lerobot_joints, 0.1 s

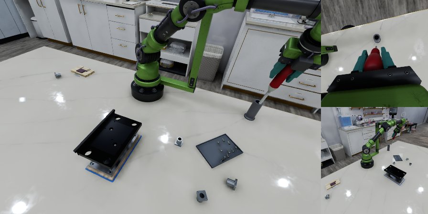R joints -56 41 40 57 -36 110 54, 33 500 261, -43 -1 -90, 2 100 -2, 38. Camera 607 294 500, -70 -25 -67, -38 92 6
{"j1.pos": -56.2, "j2.pos": 41.2, "j3.pos": 40.2, "j4.pos": 56.8, "j5.pos": -35.7, "j6.pos": 110.4, "j7.pos": 54.4, "grip.pos": 41}

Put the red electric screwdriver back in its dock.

{"j1.pos": -56.9, "j2.pos": 44.3, "j3.pos": 47.6, "j4.pos": 57.3, "j5.pos": -38.7, "j6.pos": 105.9, "j7.pos": 61.7, "grip.pos": 0}
